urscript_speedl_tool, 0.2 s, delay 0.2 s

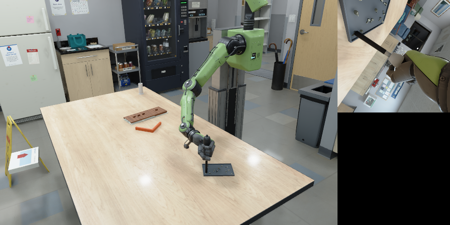R 139 642 971, -17 8 -98, 98 5 -17, 0, tips 35 62 103, 20 36 70, 5 35 69, -10 32 64. Base. Camera 778, -2 40 92, 100 4 0

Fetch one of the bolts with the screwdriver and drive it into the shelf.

speedl(in_tool([-0.001, -0.006, 0.010, 0.04, 0.01, 0.00]), a=5)
rq_move(255)
set_thumb([0.000, 0.000, 0.000])
set_index([0.000, 0.000, 0.000])
set_middle([0.000, 0.000, 0.000])
set_ring([-0.003, 0.000, 0.005])
set_base([0.000, 0.000, 0.00])
